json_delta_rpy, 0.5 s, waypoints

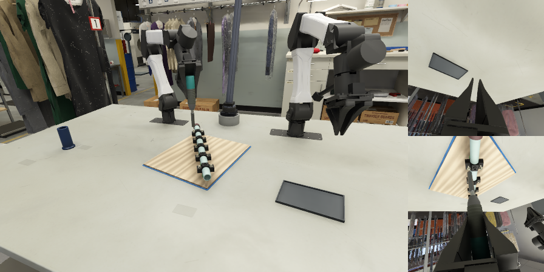R 243 -79 189, 56 46 -68, -64 77 0, 31. L 312 402 128, 40 14 -91, -32 95 0, 12. Camera 971 268 381, -84 -35 -41, -37 93 -4

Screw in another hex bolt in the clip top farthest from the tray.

{"right": {"position": {"x": 2.1, "y": 9.5, "z": 2.4}, "rotation": {"roll": -2.9, "pitch": 2.8, "yaw": 2.6}, "grip": 0.27}, "left": {"position": {"x": 0.3, "y": -0.1, "z": -0.1}, "grip": 0.17}}
